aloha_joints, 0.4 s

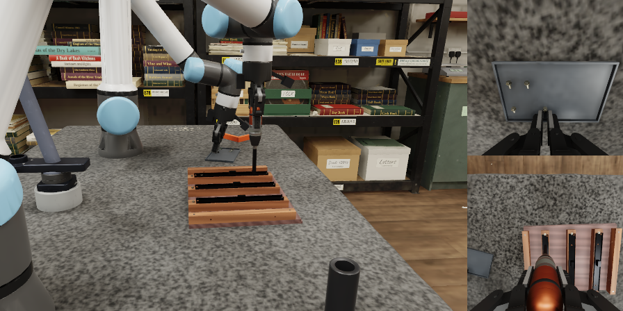R joints 39 25 83 109 90 39, 484 99 182, 0 0 -100, 0 -100 0, 34. L joints -13 3 138 129 97 152, 393 387 30, -22 7 -97, -27 -96 0, 6. Camera 337 -841 379, 9 95 -30, 100 -9 1
[-0.222, 0.048, 2.410, 2.250, 1.691, 2.659, 0.07, 0.684, 0.444, 1.451, 1.904, 1.569, 0.679, 0.40]

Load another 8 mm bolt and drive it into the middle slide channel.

[-0.222, 0.053, 2.412, 2.257, 1.691, 2.660, 0.00, 0.684, 0.450, 1.456, 1.906, 1.568, 0.680, 0.00]
